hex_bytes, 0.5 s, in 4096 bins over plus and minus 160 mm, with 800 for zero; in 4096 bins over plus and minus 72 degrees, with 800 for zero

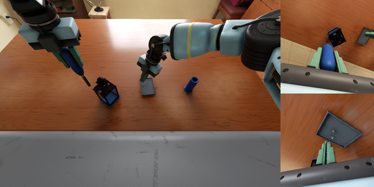R 13 487 369, -32 94 -15, 75 16 -64, 2. L -215 262 266, 0 100 -1, 99 0 17, 31. Base. Head 0 60. Camera 1296, 0 87 50, 100 0 0

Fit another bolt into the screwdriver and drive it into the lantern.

6FD9187E388B832354FF85329957BC79E7F482BFFF800800800800800
